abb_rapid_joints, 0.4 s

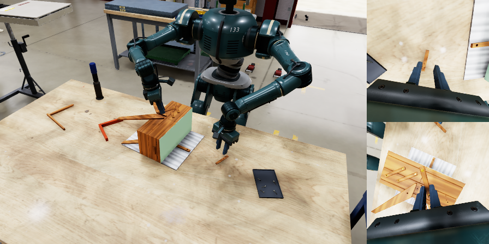R joints 80 26 -73 71 -86 96 -75, 532 -110 224, -16 23 -96, 87 50 -2, 10. L joints 87 34 -112 86 -89 63 27, 500 165 76, 1 -6 -100, -43 -90 5, 30. Torso joints 413. Base. Camera 1320 350 860, -72 -33 -61, -42 91 1
T_ROB_R: MoveAbsJ [80.1,25.8,-73.4,71.0,-86.4,95.8,-74.7], vmax, fine, tool0;
T_ROB_R: g_MoveTo 10.5;
T_ROB_L: MoveAbsJ [86.9,33.7,-112.1,86.1,-89.3,62.8,26.6], vmax, fine, tool0;
T_ROB_L: g_MoveTo 29.9;
Set_torso [412.7];
Set_base [0.0,0.0,0.0];

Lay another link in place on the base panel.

T_ROB_R: MoveAbsJ [81.6,24.1,-79.7,72.2,-97.2,93.6,-81.4], vmax, fine, tool0;
T_ROB_R: g_MoveTo 0.0;
T_ROB_L: MoveAbsJ [84.3,30.3,-114.5,81.8,-91.3,61.9,27.6], vmax, fine, tool0;
Set_torso [416.9];
